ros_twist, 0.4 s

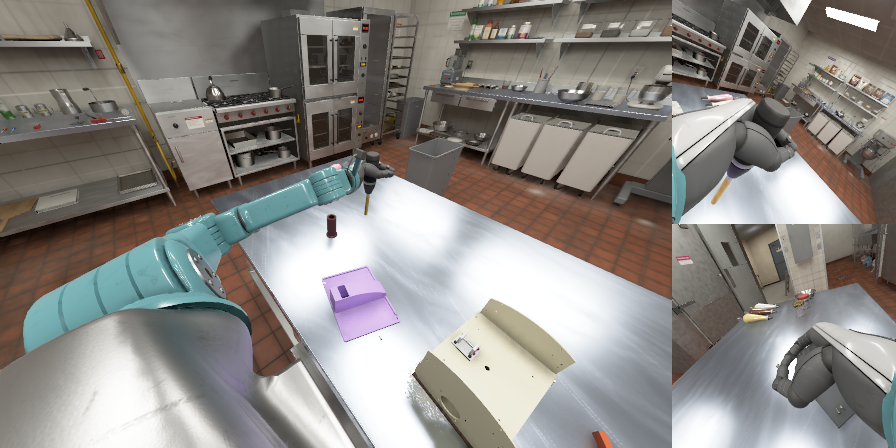R 513 -384 178, 86 -4 -51, -8 -100 -6, 0, tips 18 41 105, 19 54 107, 7 44 64. L 592 418 357, 86 -44 -25, -46 -89 -3, 0, tips 14 -41 121, 21 -44 123, 6 -46 123. Base. Head 51 38. Camera 119 67 626, 49 61 -62, 78 -63 0

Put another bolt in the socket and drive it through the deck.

right_twist: {linear: {x: 0.028, y: 0.169, z: 0.110}, angular: {x: -0.01, y: -0.69, z: 0.78}}
right_gripper: {position: 0.000}
right_thumb: {thumb_x: 0.000, thumb_y: 0.000, thumb_z: 0.000}
right_index: {index_x: 0.000, index_y: 0.000, index_z: 0.000}
right_middle: {middle_x: 0.000, middle_y: 0.000, middle_z: 0.000}
left_twist: {linear: {x: -0.021, y: -0.219, z: 0.029}, angular: {x: -0.01, y: 0.01, z: -0.39}}
left_gripper: {position: 0.000}
left_thumb: {thumb_x: 0.000, thumb_y: 0.000, thumb_z: 0.000}
left_index: {index_x: 0.000, index_y: 0.000, index_z: 0.000}
left_middle: {middle_x: 0.000, middle_y: 0.000, middle_z: 0.000}
cmd_vel: {linear: {x: 0.000, y: 0.000}, angular: {z: 0.000}}
head: {pan: 0.00, tilt: 0.00}
